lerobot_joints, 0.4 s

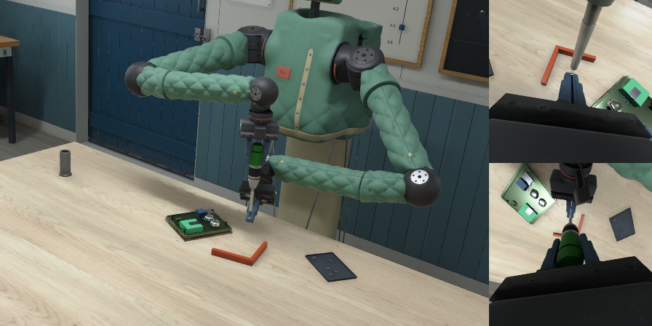R joints 81 12 -82 105 82 -98 53, 639 176 279, 1 1 -100, -62 79 0, 36. L joints 53 46 -91 130 -2 -101 -80, 631 173 83, 78 28 -56, 32 -95 -4, 2. Torso joints 716. Base. Camera 2083 1066 898, -79 -51 -35, -57 82 9
{"right_j1.pos": 80.7, "right_j2.pos": 12.4, "right_j3.pos": -81.5, "right_j4.pos": 104.9, "right_j5.pos": 82.1, "right_j6.pos": -98.0, "right_j7.pos": 52.9, "right_grip.pos": 33, "left_j1.pos": 53.3, "left_j2.pos": 45.8, "left_j3.pos": -90.9, "left_j4.pos": 130.0, "left_j5.pos": -1.8, "left_j6.pos": -100.5, "left_j7.pos": -80.4, "left_grip.pos": 1, "t1.pos": 715.9, "forward.pos": 0.0, "left.pos": 0.0, "turn_left.pos": 0.0}

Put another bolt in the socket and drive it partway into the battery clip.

{"right_j1.pos": 79.9, "right_j2.pos": 12.6, "right_j3.pos": -82.2, "right_j4.pos": 104.3, "right_j5.pos": 81.1, "right_j6.pos": -97.3, "right_j7.pos": 52.1, "right_grip.pos": 23, "left_j1.pos": 53.3, "left_j2.pos": 45.9, "left_j3.pos": -90.9, "left_j4.pos": 130.1, "left_j5.pos": -1.8, "left_j6.pos": -100.6, "left_j7.pos": -80.4, "left_grip.pos": 0, "t1.pos": 716.1, "forward.pos": 0.0, "left.pos": 0.1, "turn_left.pos": 0.0}
